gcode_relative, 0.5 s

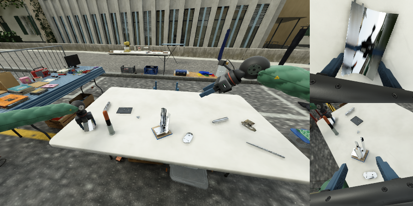R 673 -177 411, 30 64 -71, 91 -42 0, 69. L 680 652 20, 3 -3 -100, 68 -73 4, 79. Base. Camera 148 15 672, 82 12 -56, 14 -99 0

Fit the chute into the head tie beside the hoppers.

T1 G91 G1 X42.1 Y46.3 Z15.2 A-10.5 B-10.5 C16.5 S50.9
T2 G91 G1 X-0.2 Y-0.2 Z60.3 A-0.4 B0.0 C-1.2 S69.4
M100 (base) 0.1 0.0 0.0
